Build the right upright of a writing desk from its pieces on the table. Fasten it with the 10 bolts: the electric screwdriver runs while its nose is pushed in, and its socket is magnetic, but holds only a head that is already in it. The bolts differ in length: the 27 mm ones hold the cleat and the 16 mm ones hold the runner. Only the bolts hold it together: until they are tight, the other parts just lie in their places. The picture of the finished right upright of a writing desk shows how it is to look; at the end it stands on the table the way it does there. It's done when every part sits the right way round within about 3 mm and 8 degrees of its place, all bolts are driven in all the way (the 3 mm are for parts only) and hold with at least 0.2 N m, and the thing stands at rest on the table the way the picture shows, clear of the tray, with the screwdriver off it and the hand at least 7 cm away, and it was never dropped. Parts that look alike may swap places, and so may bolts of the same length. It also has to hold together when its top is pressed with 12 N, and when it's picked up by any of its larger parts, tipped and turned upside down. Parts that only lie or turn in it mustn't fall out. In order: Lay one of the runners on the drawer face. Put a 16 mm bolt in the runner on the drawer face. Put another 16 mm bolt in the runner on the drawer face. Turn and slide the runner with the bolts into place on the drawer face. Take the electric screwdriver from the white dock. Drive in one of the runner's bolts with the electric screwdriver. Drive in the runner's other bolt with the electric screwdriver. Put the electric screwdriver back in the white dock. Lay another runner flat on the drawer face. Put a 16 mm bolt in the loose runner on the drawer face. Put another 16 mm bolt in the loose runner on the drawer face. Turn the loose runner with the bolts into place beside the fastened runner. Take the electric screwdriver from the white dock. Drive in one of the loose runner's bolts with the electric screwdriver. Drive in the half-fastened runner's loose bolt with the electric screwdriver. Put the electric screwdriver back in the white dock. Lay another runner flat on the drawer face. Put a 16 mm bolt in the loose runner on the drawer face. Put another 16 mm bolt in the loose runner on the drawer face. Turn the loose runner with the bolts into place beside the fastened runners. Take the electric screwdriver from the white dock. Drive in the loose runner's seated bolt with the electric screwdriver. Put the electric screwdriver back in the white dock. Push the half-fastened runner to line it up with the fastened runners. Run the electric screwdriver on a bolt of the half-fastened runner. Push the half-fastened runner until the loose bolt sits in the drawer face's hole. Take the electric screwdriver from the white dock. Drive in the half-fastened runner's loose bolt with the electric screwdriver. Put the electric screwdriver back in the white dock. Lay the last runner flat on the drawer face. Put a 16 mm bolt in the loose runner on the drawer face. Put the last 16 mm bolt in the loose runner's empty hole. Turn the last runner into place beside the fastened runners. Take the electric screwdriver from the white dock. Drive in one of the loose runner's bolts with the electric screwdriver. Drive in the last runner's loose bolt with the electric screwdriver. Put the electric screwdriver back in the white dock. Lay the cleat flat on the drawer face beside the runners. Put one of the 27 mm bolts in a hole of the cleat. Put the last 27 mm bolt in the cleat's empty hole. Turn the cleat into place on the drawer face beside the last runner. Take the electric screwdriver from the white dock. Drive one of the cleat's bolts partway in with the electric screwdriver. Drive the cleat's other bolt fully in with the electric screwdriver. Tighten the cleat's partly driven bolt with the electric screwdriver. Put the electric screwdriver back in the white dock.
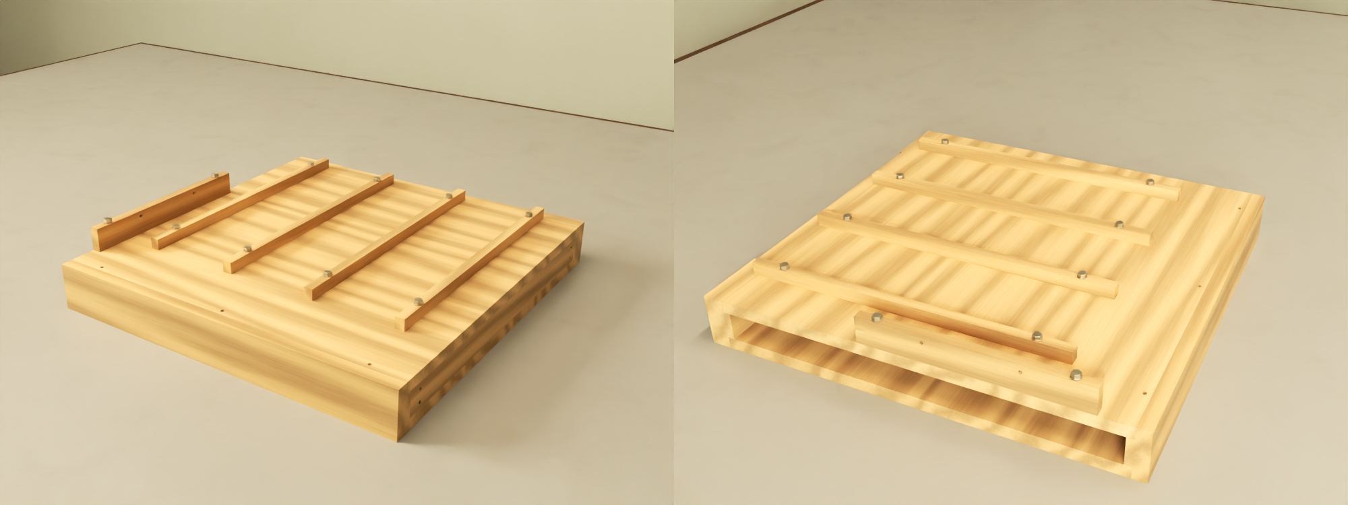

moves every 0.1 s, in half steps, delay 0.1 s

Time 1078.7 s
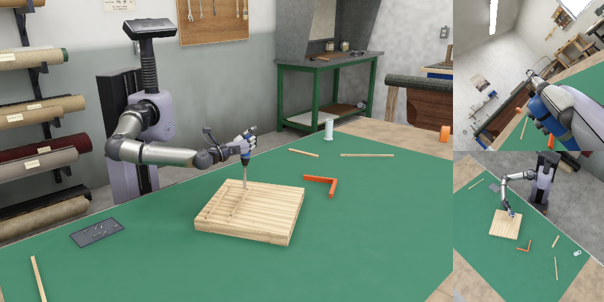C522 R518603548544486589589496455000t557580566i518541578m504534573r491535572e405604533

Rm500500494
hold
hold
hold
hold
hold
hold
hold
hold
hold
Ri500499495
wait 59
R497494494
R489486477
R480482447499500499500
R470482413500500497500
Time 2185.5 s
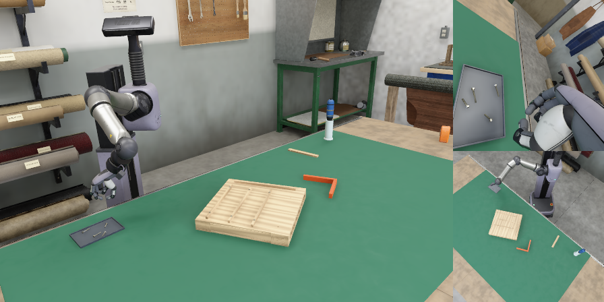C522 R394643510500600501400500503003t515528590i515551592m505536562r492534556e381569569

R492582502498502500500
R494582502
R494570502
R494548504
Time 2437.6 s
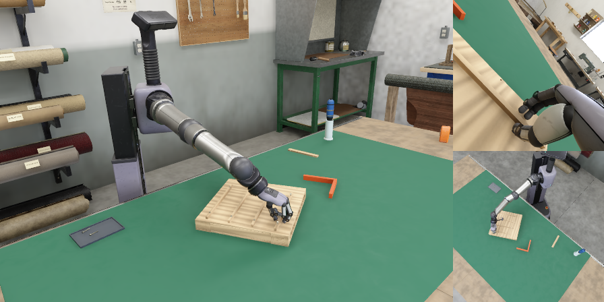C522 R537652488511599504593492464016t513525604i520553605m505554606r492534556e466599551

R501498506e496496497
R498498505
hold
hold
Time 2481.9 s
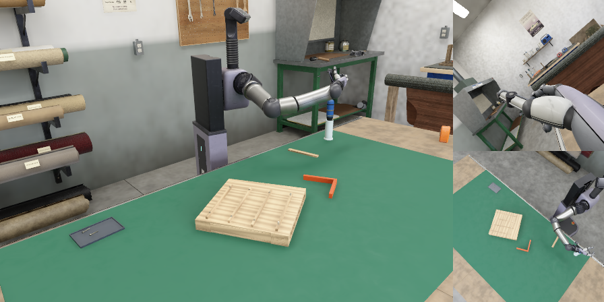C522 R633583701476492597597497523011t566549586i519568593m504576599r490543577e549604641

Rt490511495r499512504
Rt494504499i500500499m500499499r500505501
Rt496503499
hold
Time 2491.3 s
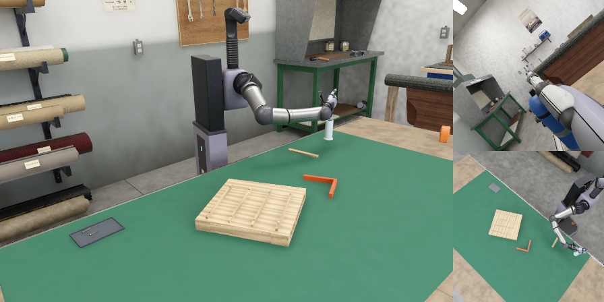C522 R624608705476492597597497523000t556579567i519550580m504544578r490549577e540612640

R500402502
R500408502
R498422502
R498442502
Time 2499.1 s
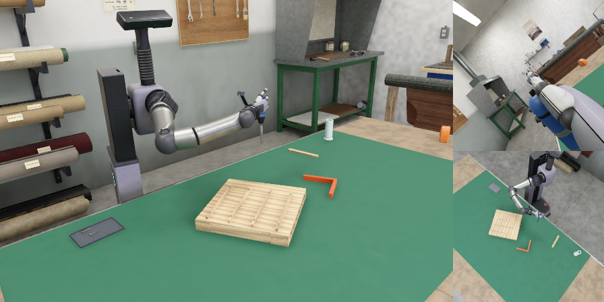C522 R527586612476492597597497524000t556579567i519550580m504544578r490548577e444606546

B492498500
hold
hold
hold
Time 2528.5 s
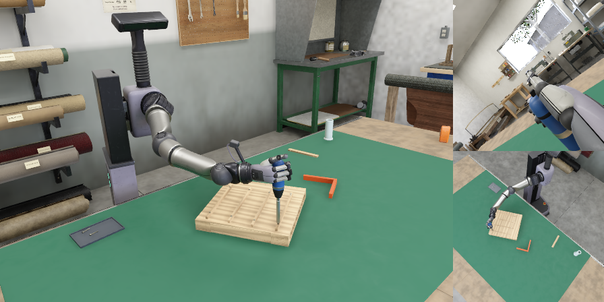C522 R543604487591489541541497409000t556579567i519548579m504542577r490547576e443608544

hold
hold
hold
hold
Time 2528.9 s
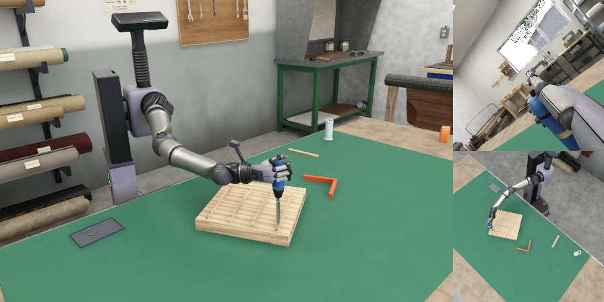C522 R543604487591489541541497409000t556579567i519548579m504542577r490547576e443608544

hold
hold
hold
hold
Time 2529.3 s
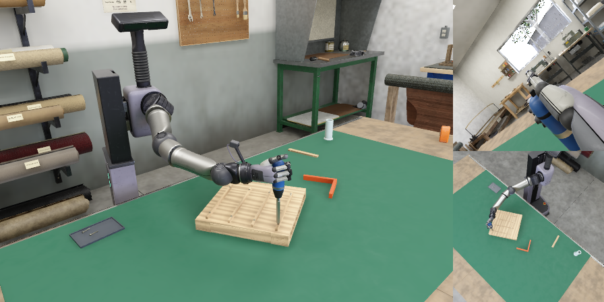C522 R543605487591489541541497409000t556579567i519548579m504542577r490547576e443608544

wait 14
R499504502
hold
hold
hold
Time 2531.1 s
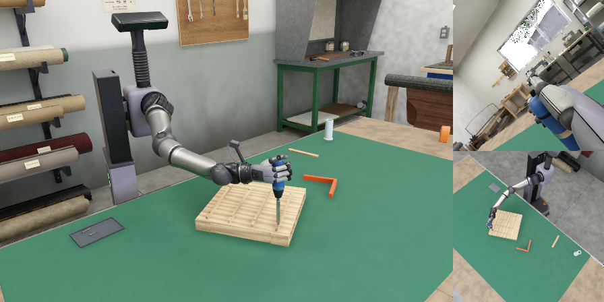C522 R543605487591489541541497409000t556579567i519548579m504542577r490547576e443608544

hold
hold
hold
hold
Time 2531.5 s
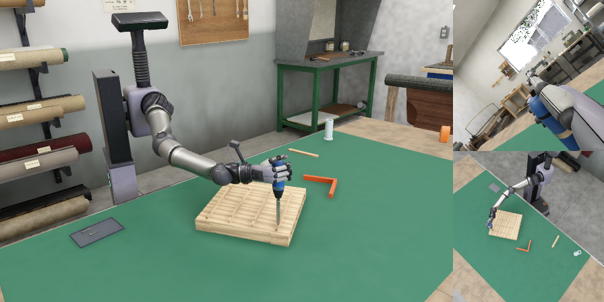C522 R543605487591489541541497409000t556579567i519548579m504542577r490547576e443608544

hold
hold
hold
hold
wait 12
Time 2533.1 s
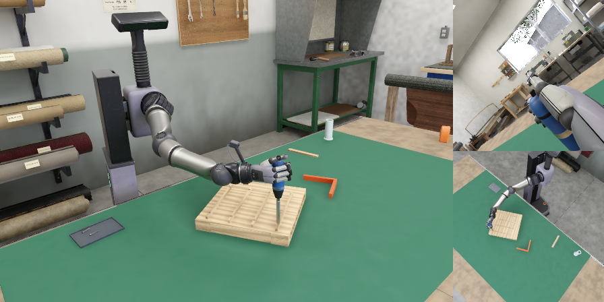C522 R543605487591489541541497409000t556579567i519548579m504542577r490547576e443608544

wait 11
Ri499498497r499498497
Ri499497496m500498496
Ri500496495m500498495r500497496
Rm500498495r501497496
Rm500498494
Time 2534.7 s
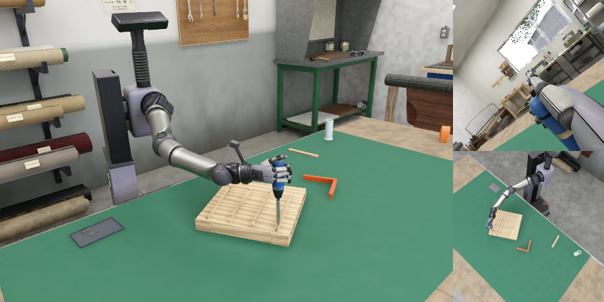C522 R543605487591489541541497409000t556579567i518546578m504541576r489546575e443608544

Ri501497496m500498494
Rm500498494r501498497
Ri501497496m500498494
Rr501498497
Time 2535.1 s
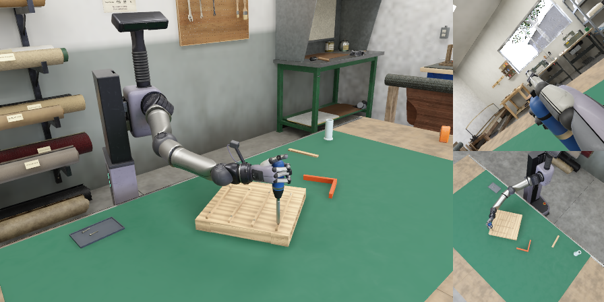C522 R543605487591488541541496409000t557579566i518545578m504539575r489544575e443608544

Rm500498494
R497506500i501497496r501498496
hold
Rm500498494r500498496
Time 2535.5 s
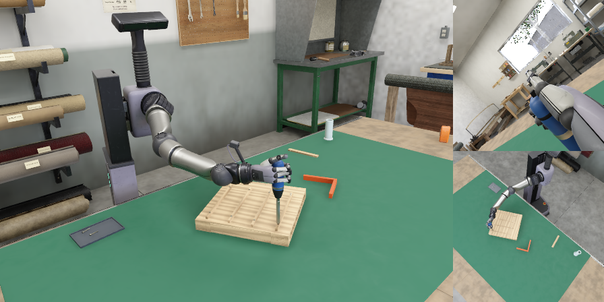C522 R543605487591488541541496409000t557579566i518544578m504539575r490543574e443608544

R498506499i500497496
Rr500498496
Ri500497495
Rm500498493r500498496
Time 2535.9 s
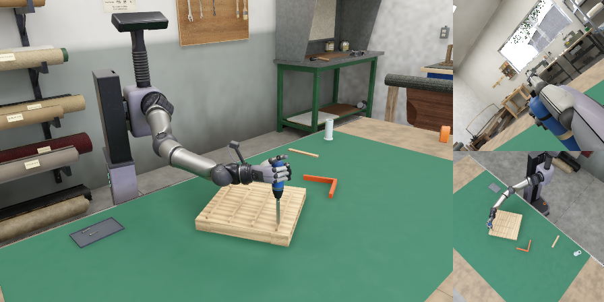C522 R543605487590488541541496409000t557579566i518543577m504538574r490543574e443608544

Ri500497495
Rr500498496
Rr500498496
Ri500497495
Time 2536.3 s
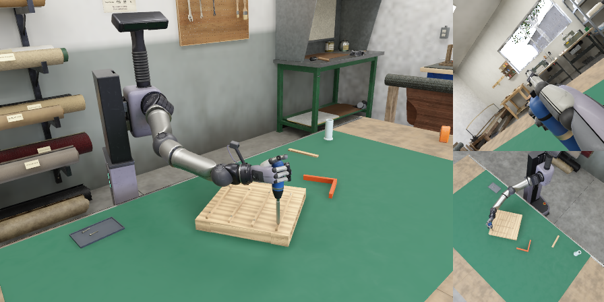C522 R543605487590488541541496409000t557579566i518543577m504537574r490542574e443608544

R499506502r500498496
R499508502
Rr500498496
R497506500
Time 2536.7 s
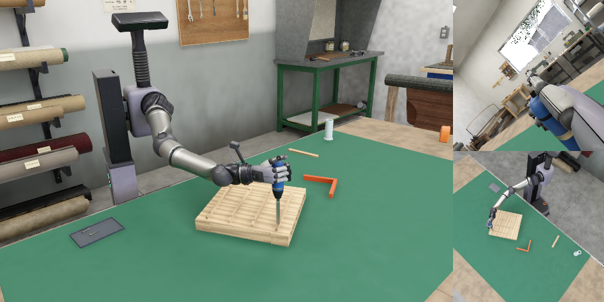C522 R543605487590488541541496409000t557579566i518542577m504537574r490542574e443608544

hold
Ri500497495r500498496
hold
hold
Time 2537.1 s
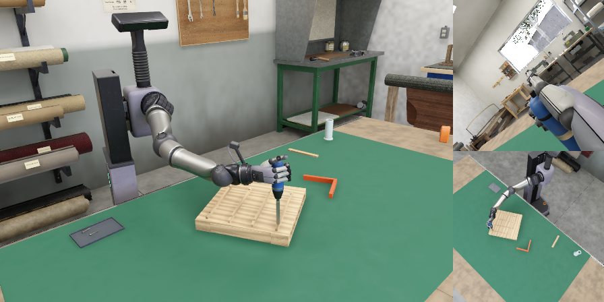C522 R543605487590488541541496409000t557579566i518542577m504537574r490541574e443608544

hold
Rm500499493
R498506499
R498508499
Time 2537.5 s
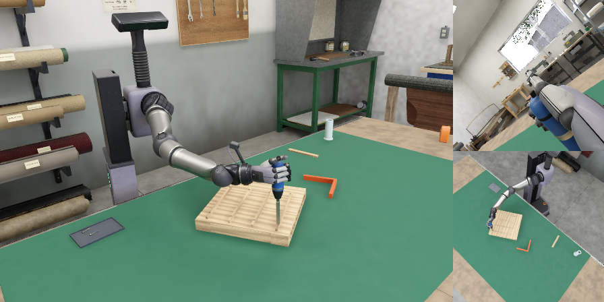C522 R543605487590488541541496409000t557579566i518542577m504536574r490541574e443608544

hold
hold
hold
hold
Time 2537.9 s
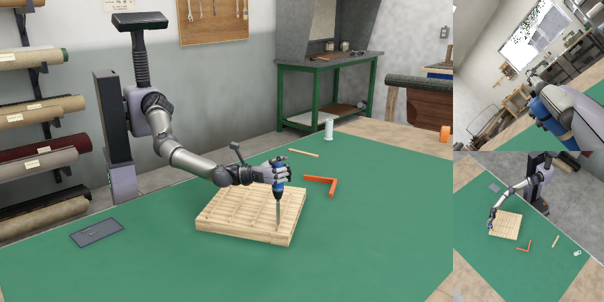C522 R543606487590488541541496409000t557579566i518542577m504536574r490541574e443608544

hold
hold
R497504500
hold
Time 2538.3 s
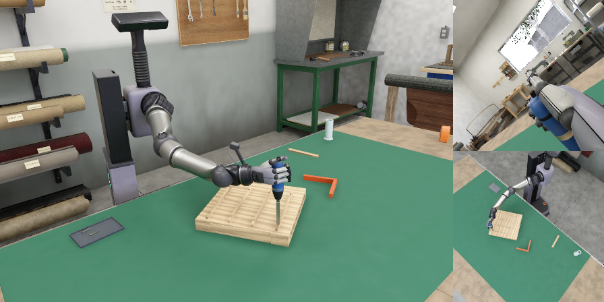C522 R543606487590488541541496409000t557579566i518542577m504536574r490541574e443608544

Rm500499493
R497506500
hold
Ri500497494m500499493r500498495
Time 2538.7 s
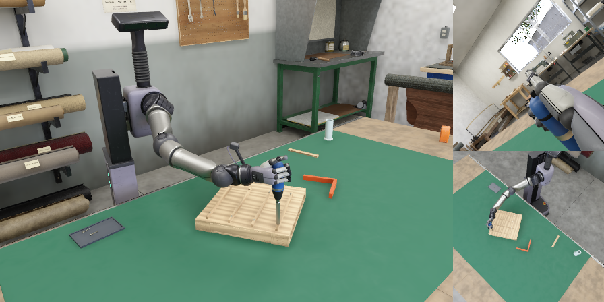C522 R543606487590488541541496409000t557579566i518541577m504535573r490540573e443608544

hold
hold
hold
Rm500499493
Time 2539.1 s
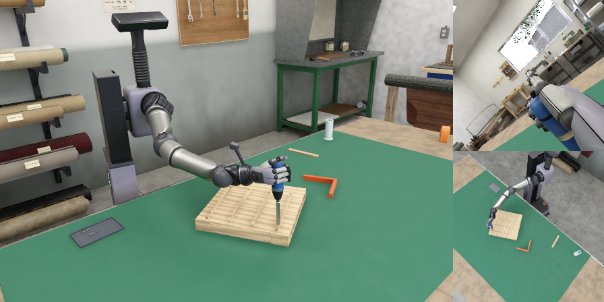C522 R543606487590488541541496409000t557579566i518540576m504535573r490540573e443609544

hold
hold
R497502500
R497492500
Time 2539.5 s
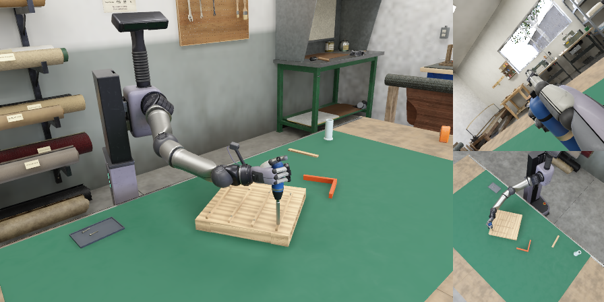C522 R543606487590488541541496409000t557579566i518540576m504535573r490540573e443609544

R497480500r500498495e500480500
R497476500e500472500
R499476502
Rm500499493
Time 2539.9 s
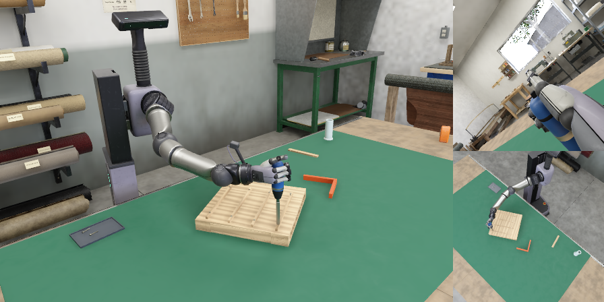C522 R543604486591487541540497409000t557579566i518540576m504534573r490539573e443607544

Rr500498495
Rm500499493
hold
Rm500499492
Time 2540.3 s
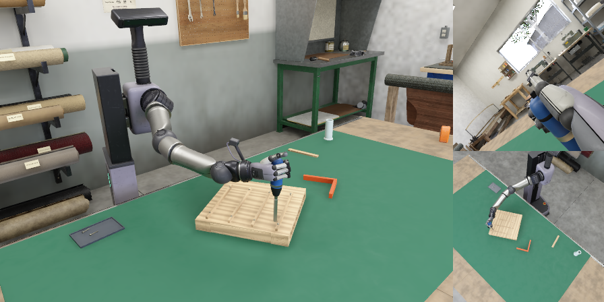C522 R543603486591488540540497409000t557579566i518540576m504534572r490538572e443605544

hold
Ri500498494
R499496504i500498495m500500493
Rr500499496
Rm500500494
Ri500498496
Rr500499497
Ri500499496m500500494
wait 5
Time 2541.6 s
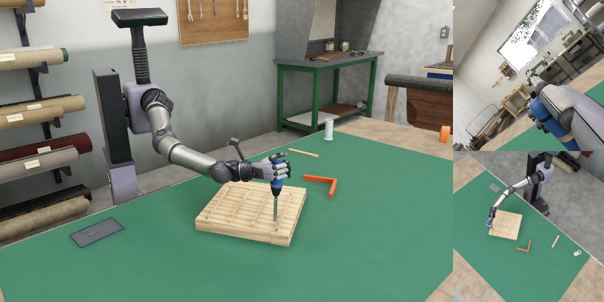C522 R543603486591488540540497409000t557579566i518539577m504533572r490538573e443605544

Rm500500495
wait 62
R501494506
R502486517499496502500
R506478533499490502500
R516478562500482500500
R529482588498472499500
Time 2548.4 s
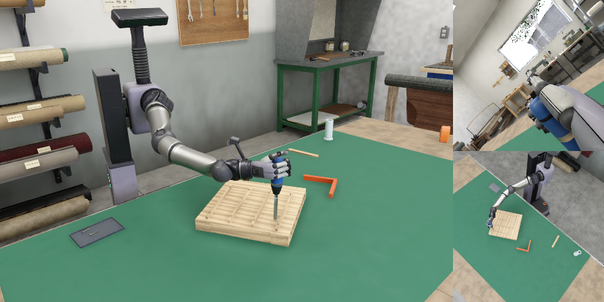C522 R544601488590488542542497409000t557579566i518539577m504533572r490538573e442605544

R534488607500466497500
R535492619498462499500
R534496623500462500500
R534496620500460500500
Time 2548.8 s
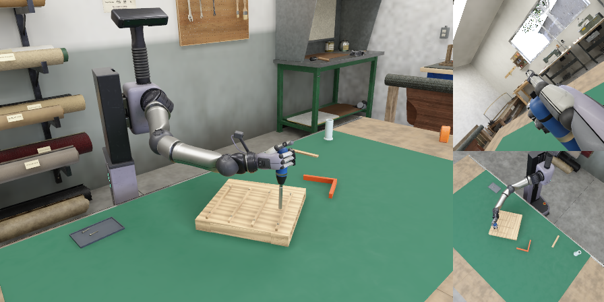C522 R548599503582487556556497417000t557579566i518539577m504533572r490538573e440605544

R535494616500462500500
R534492607500464500500
R529492591498470499500
R522494574498476499500
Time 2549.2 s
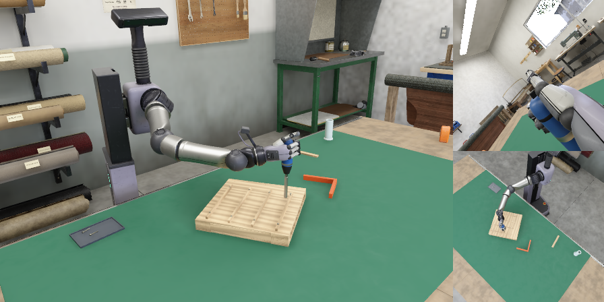C522 R553599521569486571572497430000t557579566i518539577m504533572r490538573e442604544

R516494554498482499500
R511496540500488500500
R505496525500492500500
hold
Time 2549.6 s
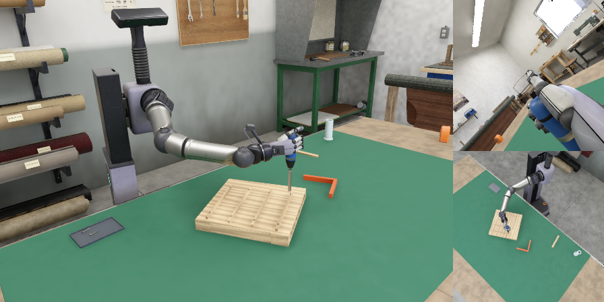C522 R556599531560486579579496439000t557579566i518539577m504533572r490538573e444604544

hold
hold
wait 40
R501498506497500500500
R507502511495500506500
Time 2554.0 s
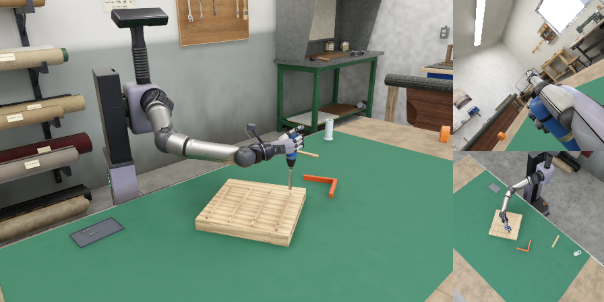C522 R556599533559485580580496440000t557579566i518539577m504533572r490538573e445603544

R515508517492500509500
R521512522490500512500
R521516522490500512500
R517516517491500511500
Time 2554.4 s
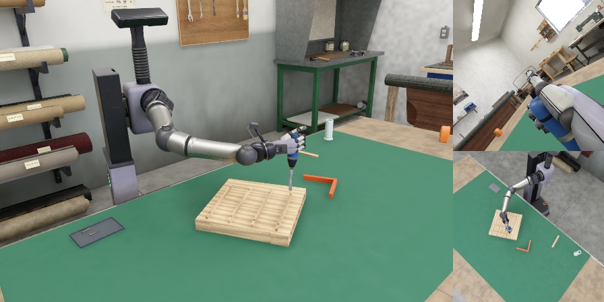C522 R559601535559491580580498440000t557579566i518539577m504533572r490538573e446602544

R510514510
R503508505
hold
hold
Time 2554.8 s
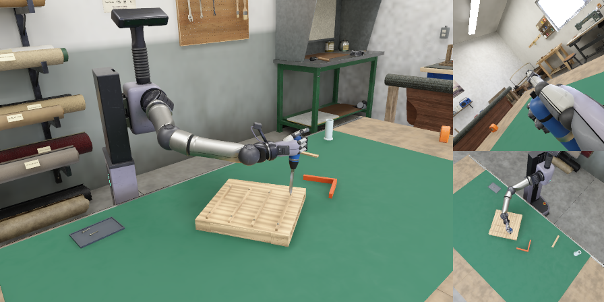C522 R561603536559495580580499441000t557579566i518539577m504533572r490538573e447601545

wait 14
R500498503
R500500503
hold
hold
hold
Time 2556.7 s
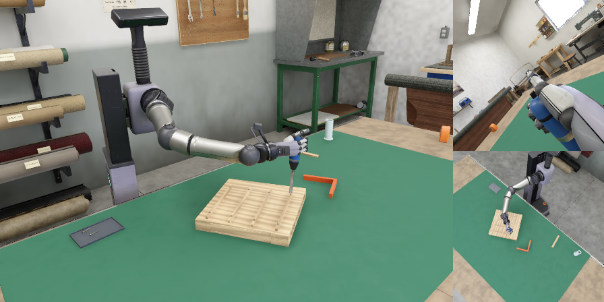C522 R561604537559495580580499441000t557579566i518539577m504533572r490538573e448601545

hold
hold
hold
hold
hold
R499496502
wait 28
R500498503
R500500503
hold
hold
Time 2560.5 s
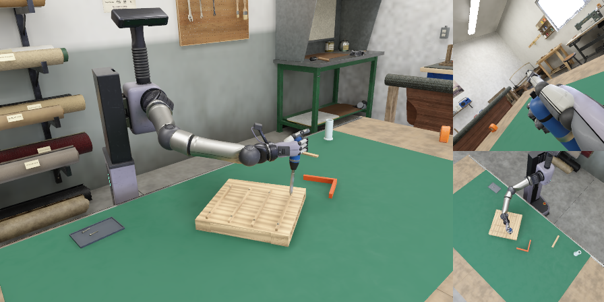C522 R561604536559495580580499441000t557579566i518539577m504533572r490538573e448601545

hold
hold
hold
hold
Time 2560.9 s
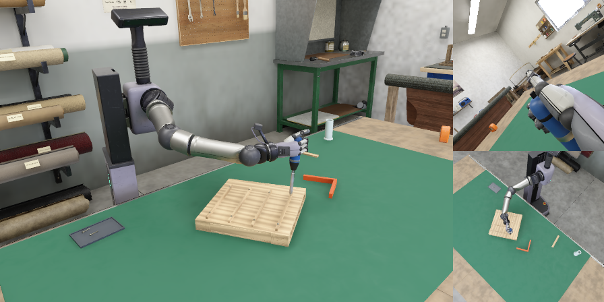C522 R561604536559495580580499441000t557579566i518539577m504533572r490538572e448601545

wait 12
R497498503
hold
hold
R499498502
hold
hold
hold
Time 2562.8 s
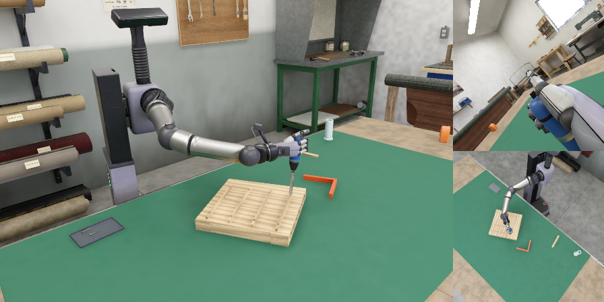C522 R561604536559496580580499441000t557579566i518539577m504533572r490538572e448601545

hold
hold
hold
hold
hold
hold
hold
hold
hold
hold
hold
hold
R499500502
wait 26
R496500502501500498500
R491498498502500494500
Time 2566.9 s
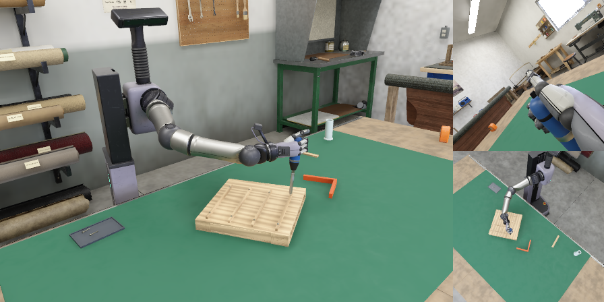C522 R561604536559496580580499441000t557579566i518539577m504533572r490538573e448601545

R485498493505500491500
R484496492506500489500
R483496489507500488500
R483496489509500489500
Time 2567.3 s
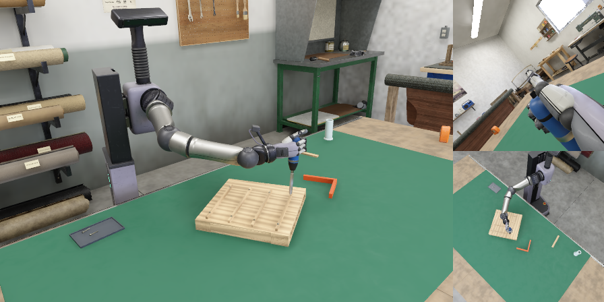C522 R559604535559492580580497441000t557579566i518539577m504533572r490538573e447602545

R486498491508500491500
hold
R494500498
hold
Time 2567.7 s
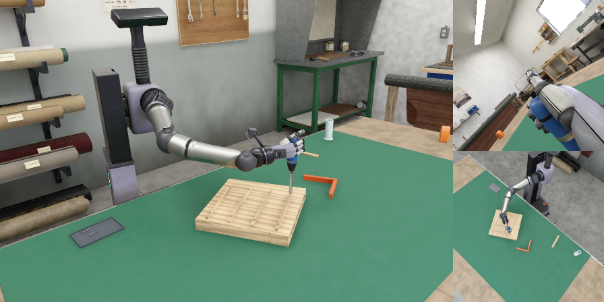C522 R557603534559486580580495440000t557579566i518539577m504533572r490538572e447604545

hold
hold
hold
hold
R499502502
R499504502
hold
R499504502
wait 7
R500506500
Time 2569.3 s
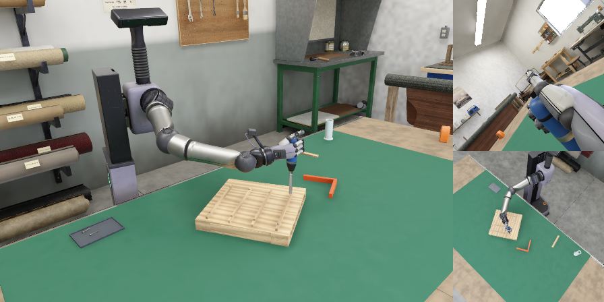C522 R557603534558486580580495441000t557579566i518539577m504533572r490538572e446605545

hold
hold
hold
hold
